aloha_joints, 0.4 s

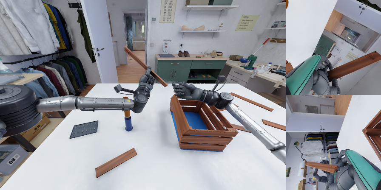R joints 44 48 -26 90 134 -43 57, 609 -161 1060, 0 91 43, 83 23 -50, 23, tips 17 20 106, 17 73 108, 6 43 74, -10 40 66, -21 39 59. L joints 103 23 -105 97 -17 -64 -90, 664 -32 1117, 63 -37 68, -76 -10 64, 16, tips 17 -25 107, 17 -67 108, 6 -45 63, -10 -42 56, -22 -42 51. Torso joints 204. Base. Head 0 23. Camera 171 0 1272, 84 0 -54, 0 -100 0
[1.790, 0.410, -1.826, 1.694, -0.299, -1.109, -1.570, 0.16, 0.017, -0.025, 0.107, 0.017, -0.067, 0.108, 0.006, -0.045, 0.063, -0.010, -0.042, 0.056, -0.022, -0.042, 0.051, 0.764, 0.838, -0.458, 1.564, 2.344, -0.748, 1.000, 0.24, 0.017, 0.020, 0.106, 0.017, 0.073, 0.108, 0.006, 0.043, 0.074, -0.010, 0.040, 0.066, -0.021, 0.039, 0.059, 0.204, 0.000, 0.000, 0.000, 0.000, 0.400]

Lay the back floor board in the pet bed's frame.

[1.836, 0.381, -1.958, 1.753, -0.380, -0.948, -1.735, 0.01, 0.017, -0.029, 0.105, 0.018, -0.062, 0.106, 0.006, -0.044, 0.063, -0.010, -0.042, 0.056, -0.022, -0.041, 0.051, 0.762, 0.838, -0.458, 1.568, 2.343, -0.746, 0.999, 0.25, 0.017, 0.020, 0.107, 0.017, 0.074, 0.108, 0.006, 0.043, 0.074, -0.010, 0.040, 0.066, -0.021, 0.039, 0.060, 0.204, 0.000, 0.000, 0.000, 0.001, 0.400]
